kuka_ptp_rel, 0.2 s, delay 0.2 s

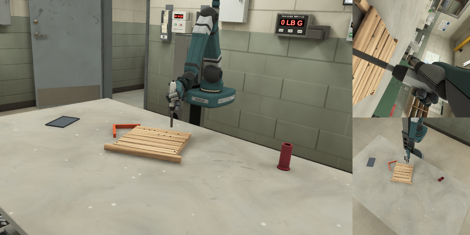R joints 80 18 136 -51 -72, 131 -546 163, -43 -83 -36, 86 -50 11, 0, tips 65 96 79, 21 32 68, 4 34 61. Torso joints 508. Base. Camera 977 -1580 501, -57 77 -29, 79 60 6

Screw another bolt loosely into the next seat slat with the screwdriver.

PTP_REL {A1 0.02, A2 0.12, A3 0.02, A4 -0.14, A5 0.00}
